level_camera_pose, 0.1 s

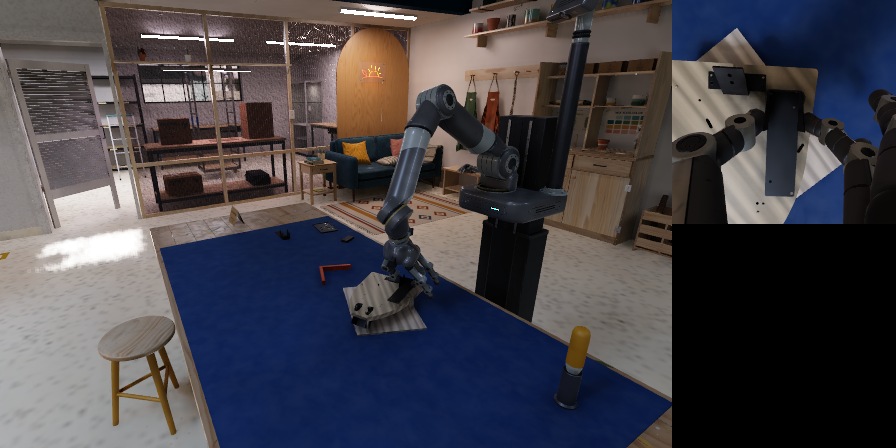R 221 585 1096, 21 93 31, 84 -1 -55, 34, tips 0 -30 175, 30 95 176, 0 27 178, -30 94 176. Base. Camera 690, -1 33 94, 100 2 0
R555646524521593531584499445034t500500500i500500500m500500500r500500500 B500500500

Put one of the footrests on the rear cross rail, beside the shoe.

R555647524522593531584498445019t500509498i500501500m500486496
